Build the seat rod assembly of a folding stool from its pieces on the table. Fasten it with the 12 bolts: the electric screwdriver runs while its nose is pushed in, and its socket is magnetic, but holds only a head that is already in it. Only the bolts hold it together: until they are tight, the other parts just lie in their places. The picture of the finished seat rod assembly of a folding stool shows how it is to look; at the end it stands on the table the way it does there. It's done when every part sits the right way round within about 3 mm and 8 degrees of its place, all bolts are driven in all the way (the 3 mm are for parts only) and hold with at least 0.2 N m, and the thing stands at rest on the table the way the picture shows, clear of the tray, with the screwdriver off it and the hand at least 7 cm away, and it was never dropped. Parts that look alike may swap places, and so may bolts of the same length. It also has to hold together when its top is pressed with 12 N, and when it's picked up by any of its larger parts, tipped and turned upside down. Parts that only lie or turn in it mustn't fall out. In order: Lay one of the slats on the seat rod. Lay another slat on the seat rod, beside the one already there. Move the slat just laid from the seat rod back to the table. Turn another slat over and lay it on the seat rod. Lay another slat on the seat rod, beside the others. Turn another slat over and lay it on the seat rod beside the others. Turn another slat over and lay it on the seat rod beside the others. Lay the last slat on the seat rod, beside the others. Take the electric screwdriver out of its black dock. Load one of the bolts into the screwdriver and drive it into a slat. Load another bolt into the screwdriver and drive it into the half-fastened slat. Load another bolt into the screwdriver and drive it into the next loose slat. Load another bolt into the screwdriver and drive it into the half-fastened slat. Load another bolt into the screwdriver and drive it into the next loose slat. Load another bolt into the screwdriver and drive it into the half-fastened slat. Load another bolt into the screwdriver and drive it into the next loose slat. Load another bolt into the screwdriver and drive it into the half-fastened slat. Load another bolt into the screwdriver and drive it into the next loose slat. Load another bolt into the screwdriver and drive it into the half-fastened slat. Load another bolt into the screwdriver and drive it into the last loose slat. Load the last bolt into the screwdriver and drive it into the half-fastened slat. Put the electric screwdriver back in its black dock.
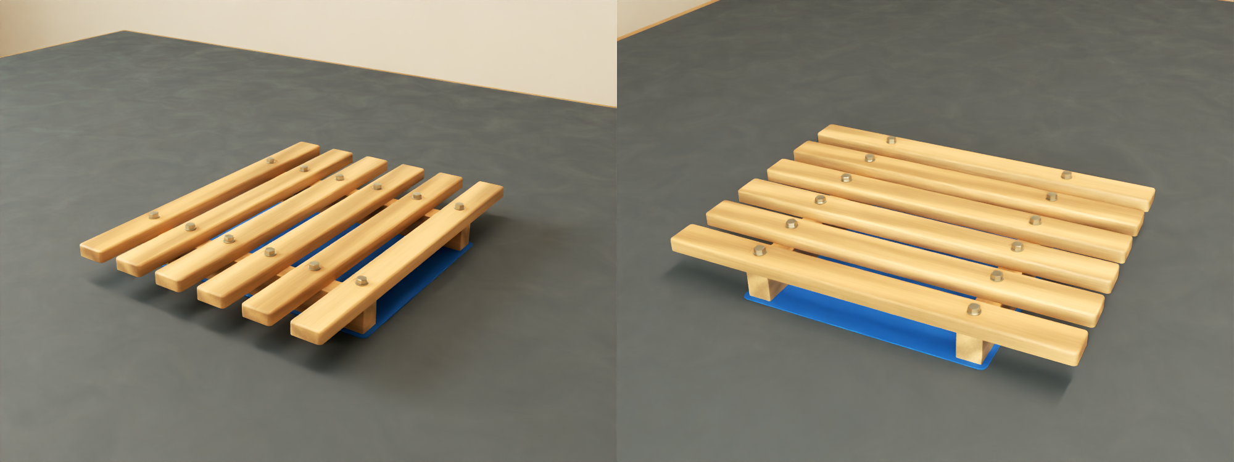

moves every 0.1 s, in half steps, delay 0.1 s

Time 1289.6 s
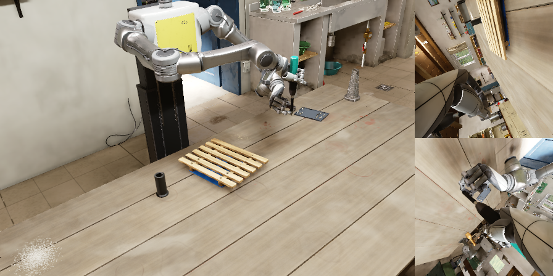C530 R589636588592535480501548587000t525582620i525578592m506549579r488546577e455604572 L576670594563528427576499565000t519455622i520443623m507451568r489454560e567664734

Lt504490495
Lt504490495
Lt504490495
Lt504490495
Lt504490495
Lt504490495
Lt504490495
Lt504490495
Lt504490495
Lt504490495
Lt504490495
Lt504490495
Lt504490495
Lt504490495
Lt504490495
Lt504490495
Lt504490495
Lt504490495
Lt504490495
Lt504490495
Lt504490495
Lt504490495
Lt504490495
Lt504490495
Lt504490495
Lt504490495
Lt504490495
Lt504490495
Lt504490495
Lt504490495
Lt504490495
Lt504490495
Lt504490495
Lt504490495
Lt504490495
Lt504490495
Lt504490495
Lt504490495
Lt504490495
Lt504490495
Lt504490495
Lt504490495
Lt504490495
Lt504490495
Lt504490495
Lt504490495
Lt504490495
Lt504490495
Lt504490495
Lt504490495
Lt504490495
Lt504490495
Lt504490495
Lt504490495
L497498501t502495498i501503499
Lt500501500i500500501
L497500501i500499500
L499502502t500499500i500501500
L498502503t500499500i500500499
L495500504t500501500i500499500
